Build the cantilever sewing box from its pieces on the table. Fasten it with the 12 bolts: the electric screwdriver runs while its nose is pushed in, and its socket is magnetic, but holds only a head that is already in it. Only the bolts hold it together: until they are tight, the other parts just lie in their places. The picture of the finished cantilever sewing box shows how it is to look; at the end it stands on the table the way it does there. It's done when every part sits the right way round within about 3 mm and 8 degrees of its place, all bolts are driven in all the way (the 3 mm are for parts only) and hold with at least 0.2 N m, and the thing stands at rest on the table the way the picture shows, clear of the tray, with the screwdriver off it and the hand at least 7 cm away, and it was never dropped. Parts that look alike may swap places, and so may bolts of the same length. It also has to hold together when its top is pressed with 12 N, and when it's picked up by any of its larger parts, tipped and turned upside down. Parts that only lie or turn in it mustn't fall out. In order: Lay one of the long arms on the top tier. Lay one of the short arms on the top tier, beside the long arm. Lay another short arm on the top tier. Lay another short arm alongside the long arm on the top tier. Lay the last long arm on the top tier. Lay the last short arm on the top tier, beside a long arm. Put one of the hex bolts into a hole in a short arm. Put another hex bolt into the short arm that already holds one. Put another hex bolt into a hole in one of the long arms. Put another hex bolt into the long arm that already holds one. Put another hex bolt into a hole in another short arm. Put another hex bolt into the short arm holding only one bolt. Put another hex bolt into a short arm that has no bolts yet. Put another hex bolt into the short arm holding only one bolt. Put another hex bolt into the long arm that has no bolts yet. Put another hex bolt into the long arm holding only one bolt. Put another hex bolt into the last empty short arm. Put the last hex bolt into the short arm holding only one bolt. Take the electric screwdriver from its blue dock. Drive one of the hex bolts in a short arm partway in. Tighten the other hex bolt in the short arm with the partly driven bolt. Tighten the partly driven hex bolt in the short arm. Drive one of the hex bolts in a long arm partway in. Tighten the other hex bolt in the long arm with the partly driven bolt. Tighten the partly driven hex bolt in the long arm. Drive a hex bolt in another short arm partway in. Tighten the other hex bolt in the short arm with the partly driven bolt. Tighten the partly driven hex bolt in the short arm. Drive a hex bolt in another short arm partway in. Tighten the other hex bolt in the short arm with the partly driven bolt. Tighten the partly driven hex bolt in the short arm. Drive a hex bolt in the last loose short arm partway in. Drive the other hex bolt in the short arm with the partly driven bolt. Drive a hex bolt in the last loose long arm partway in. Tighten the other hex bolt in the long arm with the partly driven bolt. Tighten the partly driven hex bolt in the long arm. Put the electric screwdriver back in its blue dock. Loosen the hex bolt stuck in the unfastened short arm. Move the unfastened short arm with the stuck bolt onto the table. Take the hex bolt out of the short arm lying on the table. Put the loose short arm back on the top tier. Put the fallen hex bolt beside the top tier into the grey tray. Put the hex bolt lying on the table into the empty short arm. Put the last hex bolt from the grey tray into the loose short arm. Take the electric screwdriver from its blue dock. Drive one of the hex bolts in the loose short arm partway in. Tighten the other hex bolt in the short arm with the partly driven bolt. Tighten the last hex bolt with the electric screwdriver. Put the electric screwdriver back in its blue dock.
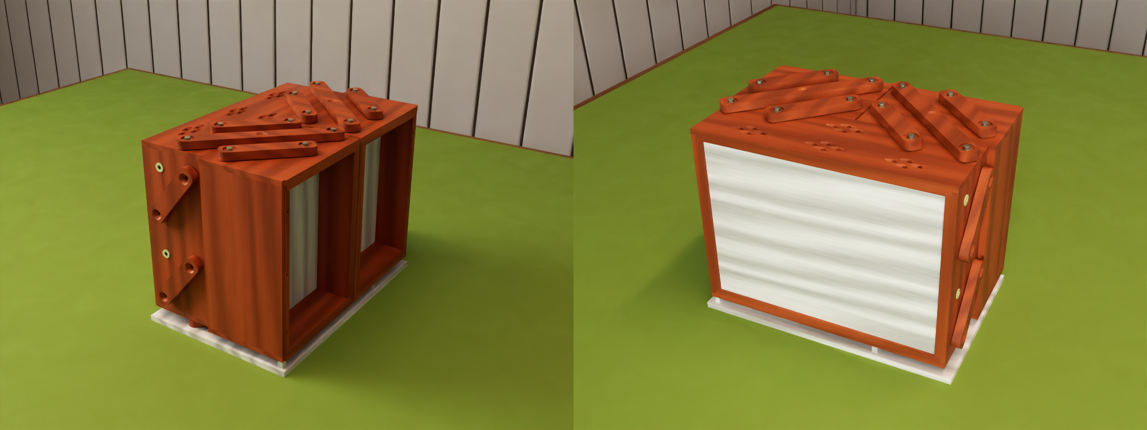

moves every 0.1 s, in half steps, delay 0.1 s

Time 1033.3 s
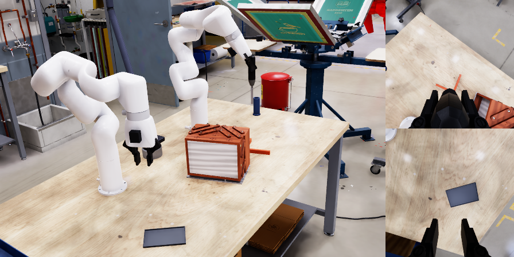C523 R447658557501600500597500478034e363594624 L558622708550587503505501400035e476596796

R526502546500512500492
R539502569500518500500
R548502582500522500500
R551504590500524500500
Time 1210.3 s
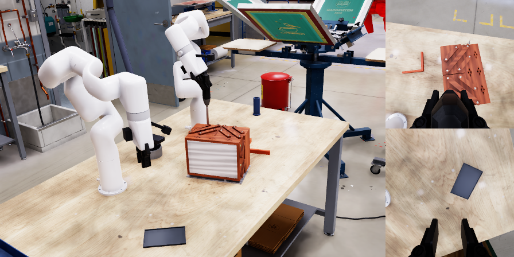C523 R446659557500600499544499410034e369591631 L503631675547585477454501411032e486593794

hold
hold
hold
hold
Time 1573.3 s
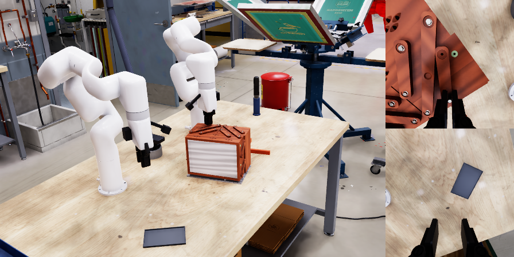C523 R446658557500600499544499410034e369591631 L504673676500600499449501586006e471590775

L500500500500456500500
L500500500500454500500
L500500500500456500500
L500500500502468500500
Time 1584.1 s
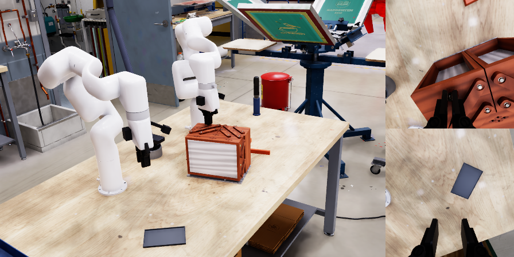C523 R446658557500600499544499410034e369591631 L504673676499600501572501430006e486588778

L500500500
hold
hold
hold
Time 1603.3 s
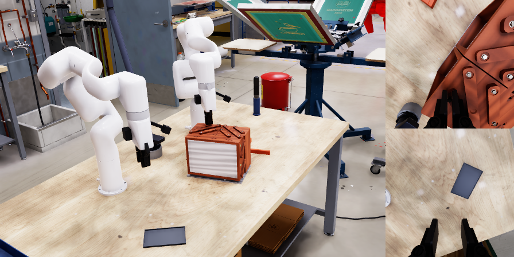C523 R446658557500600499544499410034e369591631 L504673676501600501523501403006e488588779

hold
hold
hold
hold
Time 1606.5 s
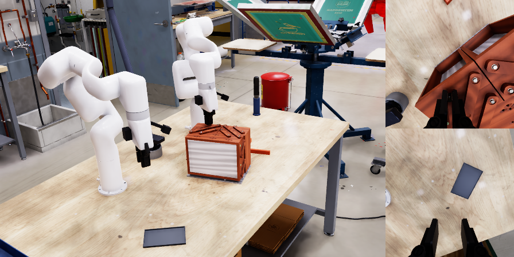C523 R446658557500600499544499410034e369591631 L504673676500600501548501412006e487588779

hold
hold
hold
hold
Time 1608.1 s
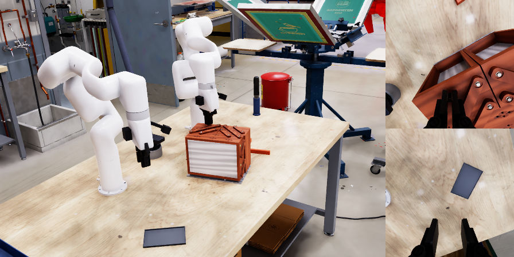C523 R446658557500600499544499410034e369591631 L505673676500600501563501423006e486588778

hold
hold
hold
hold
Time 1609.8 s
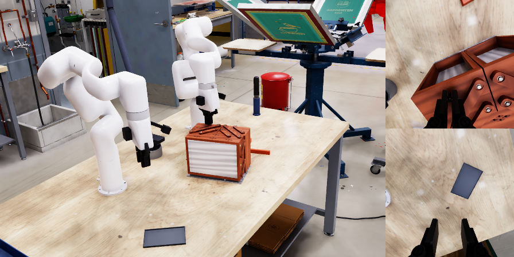C523 R446658557500600499544499410034e369591631 L505673676499600501569501427006e486588778

L500498500500494498500
L500498500500484498500
L500498500500476500500
L500498498500474500500
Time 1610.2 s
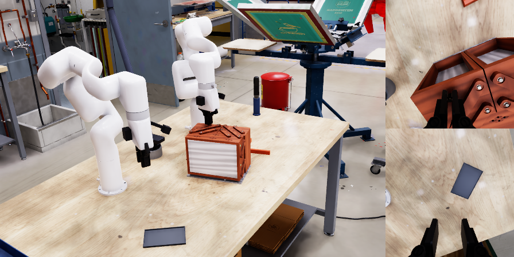C523 R446658557500600499544499410034e369591631 L505673676500600501572500431006e486588778

L500498498500476500500
L500498498500478500500
L502498498500482500500
hold
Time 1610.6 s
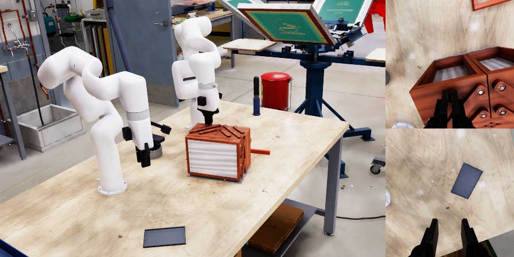C523 R446658557500600499544499410034e369591631 L505673676500600501583501444006e485588778

hold
hold
hold
hold
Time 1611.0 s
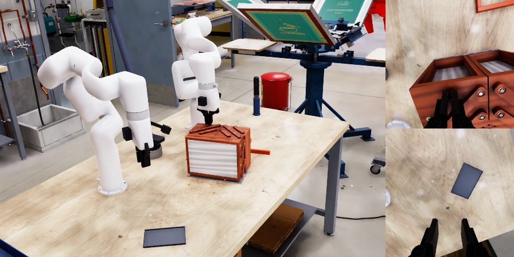C523 R446658557500600499544499410034e369591631 L505673676500600502585501447006e485588778

hold
hold
hold
hold
hold
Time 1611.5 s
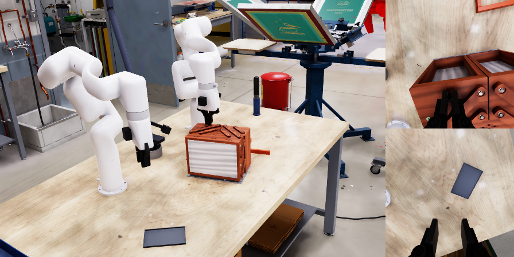C523 R446658557500600499544499410034e369591631 L505673676500600502585501448006e485588778

hold
hold
hold
hold
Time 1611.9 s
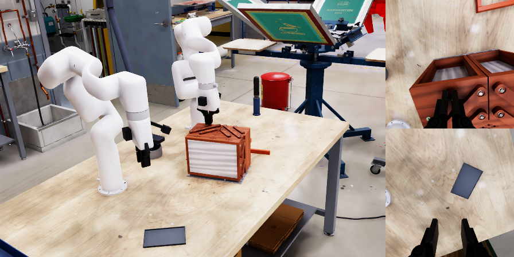C523 R446658557500600499544499410034e369591631 L505673676500600502585501448006e485588778

hold
hold
L502498500500496500500
L502500500500488500500
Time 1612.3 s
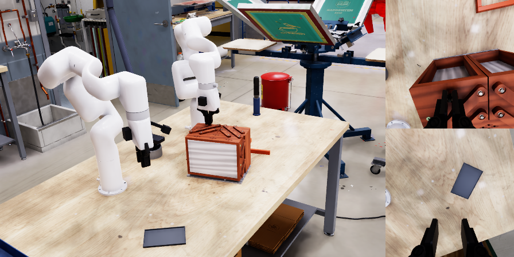C523 R446658557500600499544499410034e369591631 L505673676500600502585501448006e485588778

L500500500498480500500
L500500500500476498500
L500500500500474498500
L500498500500474500500
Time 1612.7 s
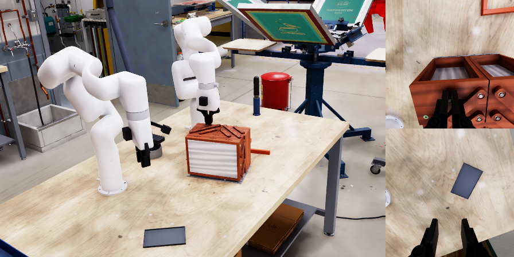C523 R446658557500600499544499410034e369591631 L505673676499600501591501458006e484588778

L502498500500478500500
L502500500500488500500
hold
hold
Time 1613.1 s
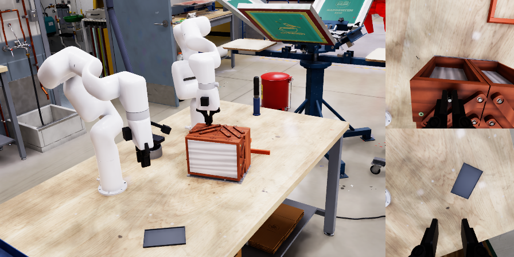C523 R446658557500600499544499410034e369591631 L505673676499600501596501471006e484588778

hold
hold
hold
hold
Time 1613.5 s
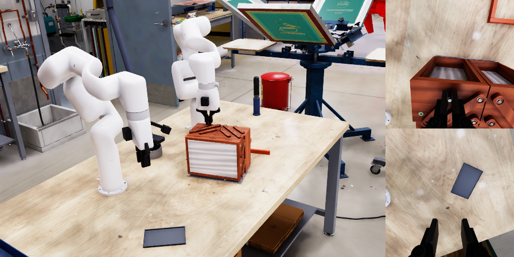C523 R446658557500600499544499410034e369591631 L505673676499600501596501471006e484588778

hold
hold
hold
hold
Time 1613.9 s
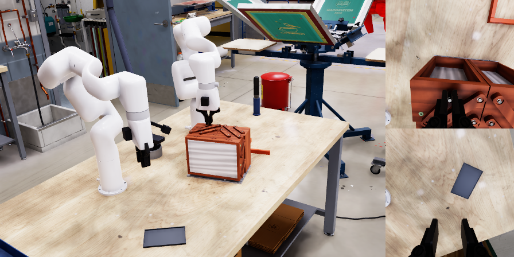C523 R446658557500600499544499410034e369591631 L505673676499600501596501471006e484588778

hold
hold
hold
hold
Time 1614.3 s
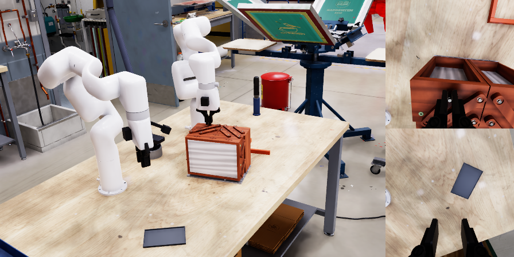C523 R446658557500600499544499410034e369591631 L505673676499600501596501471006e484588778

hold
hold
hold
hold
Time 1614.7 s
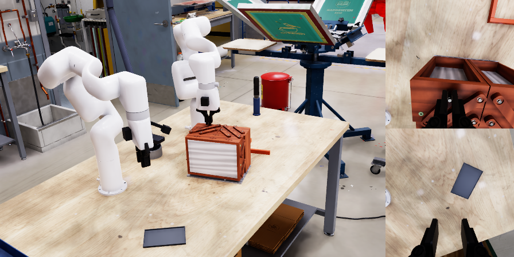C523 R446658557500600499544499410034e369591631 L505673676499600501596501471006e484588778

hold
hold
hold
hold
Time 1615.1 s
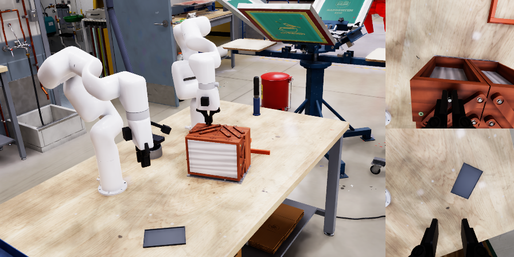C523 R446658557500600499544499410034e369591631 L505673676499600501596501471006e484588778

hold
hold
hold
hold
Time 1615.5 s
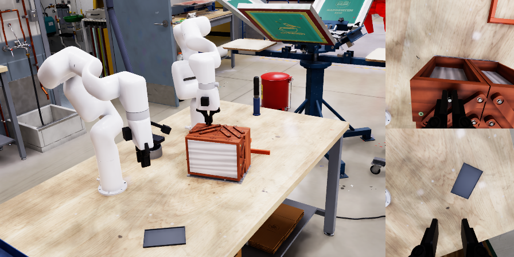C523 R446658557500600499544499410034e369591631 L505673676499600501596501471006e484588778

hold
hold
hold
hold
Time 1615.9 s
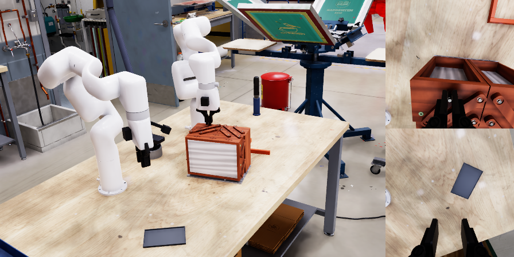C523 R446658557500600499544499410034e369591631 L505673676499600501596501471006e484588778

hold
hold
hold
hold
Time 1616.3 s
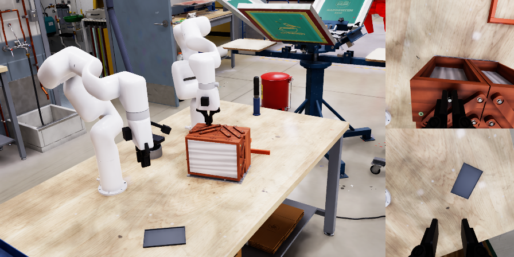C523 R446658557500600499544499410034e369591631 L505673676499600501596501471006e484588778

hold
hold
hold
hold
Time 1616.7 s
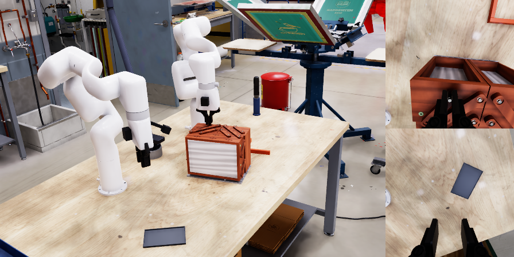C523 R446658557500600499544499410034e369591631 L505673676499600501596501471006e484588778

hold
hold
hold
hold
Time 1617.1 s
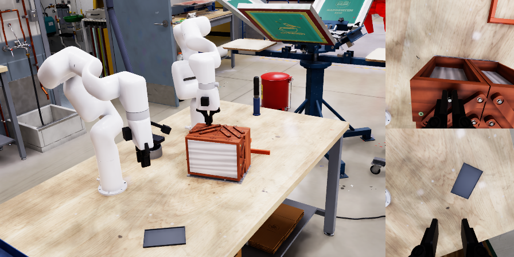C523 R446658557500600499544499410034e369591631 L505673676499600501596501471006e484588778

hold
hold
hold
hold
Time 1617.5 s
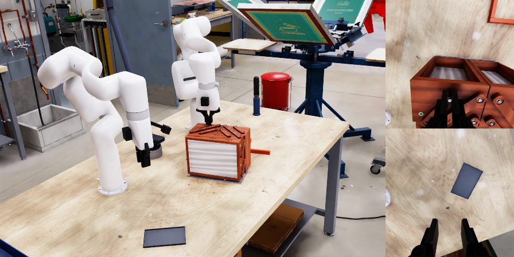C523 R446658557500600499544499410034e369591631 L505673676499600501596501471006e484588778

hold
hold
hold
hold
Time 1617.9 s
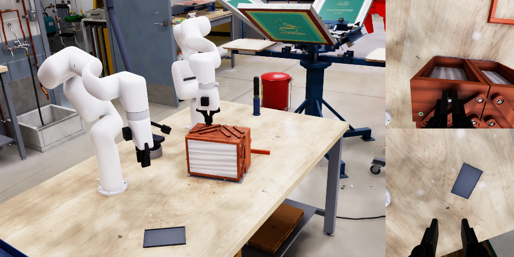C523 R446658557500600499544499410034e369591631 L505673676499600501596501471006e484588778

hold
hold
hold
hold
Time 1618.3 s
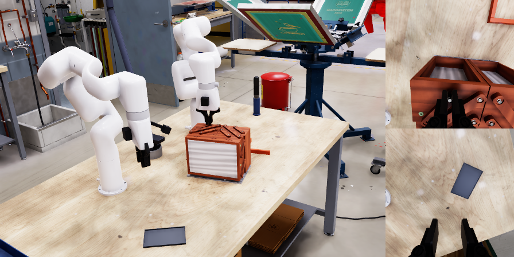C523 R446658557500600499544499410034e369591631 L505673676499600501596501471006e484588778

hold
hold
L500500500500500500514
L500500500500500500510
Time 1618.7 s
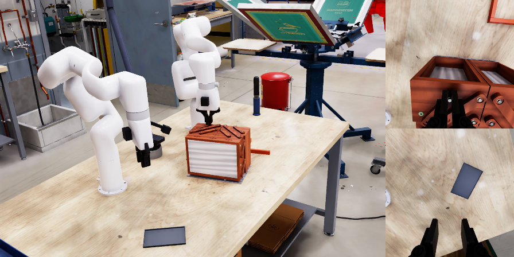C523 R446658557500600499544499410034e369591631 L505673676499600501596501471006e484588778

hold
L500500500
hold
hold
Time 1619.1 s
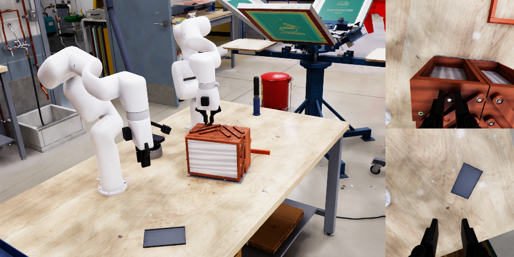C523 R446658557500600499544499410034e369591631 L505673676499600501596501472017e484588778

hold
hold
hold
hold
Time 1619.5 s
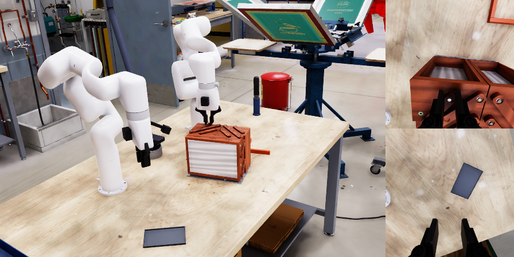C523 R446658557500600499544499410034e369591631 L505673676499600501596501471016e484588777

hold
hold
L500500500500502500500
L500498500500510500500
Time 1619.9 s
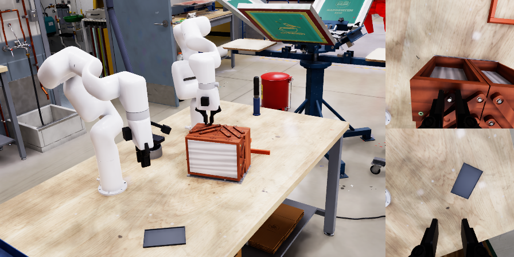C523 R446658557500600499544499410034e369591631 L505673676499600501596501471016e484588777

L500496500500520500500
L500492500500528500500
L498490500500530500500
L498492500498526500500
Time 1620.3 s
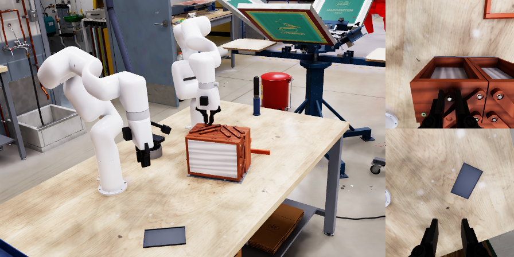C523 R446658557500600499544499410034e369591631 L505672676499600501592501460016e484588778

L500496500500520500500
hold
hold
hold
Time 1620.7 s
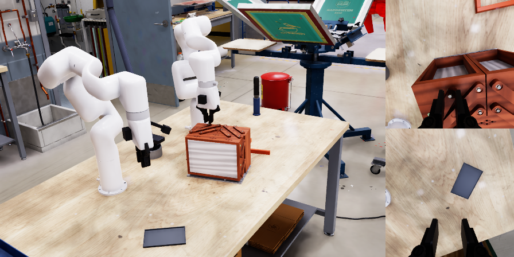C523 R446658557500600499544499410034e369591631 L505671676499600501585501447016e485588778

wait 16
L500500500500494500500
L500500500500484500500
L500500500500474500500
L500498500500464500500
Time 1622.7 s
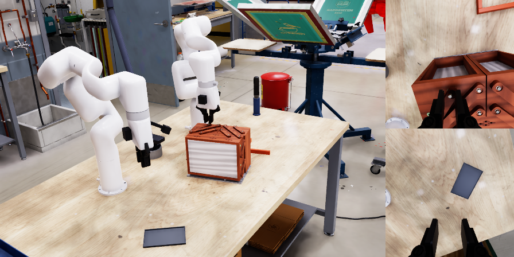C523 R446658557500600499544499410034e369591631 L505671676499600501588501452016e485588778

L500498500500460500500
L500500500500460500500
L500500500500460500500
L500500500500460500500
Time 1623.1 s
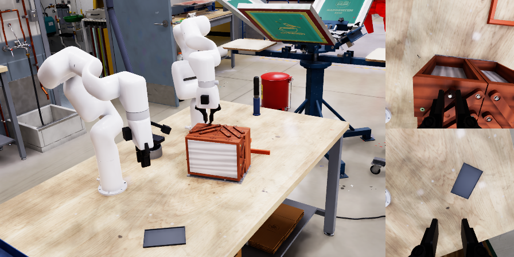C523 R446658557500600499544499410034e369591631 L505671676499600501597501476016e483588778

L498500500500460498500
L500500500500460500500
L500500500500462500500
L502500500500460500500
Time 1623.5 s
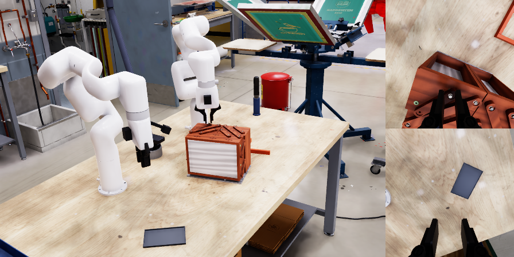C523 R446658557500600499544499410034e369591631 L504671676499600501600501505016e482588778

L498500500500460500500
L500500500498460500500
L500500500500460500500
L500500500500460500500
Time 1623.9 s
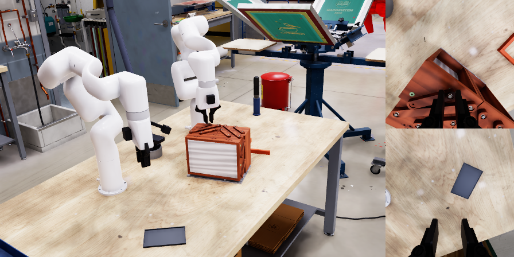C523 R446658557500600499544499410034e369591631 L505671676499600500594501533016e481588778

L500498500500460500500
L500500500500460500500
L498500500500460500500
L500500500500460500500
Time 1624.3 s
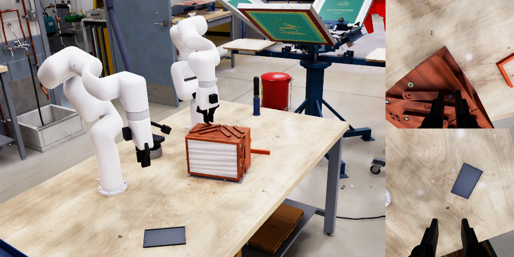C523 R446658557500600499544499410034e369591631 L505671676499600500581501558016e479589777

L500500500500460500500
L500500500500462500500
L502500500500460500500
L500500500500460500500
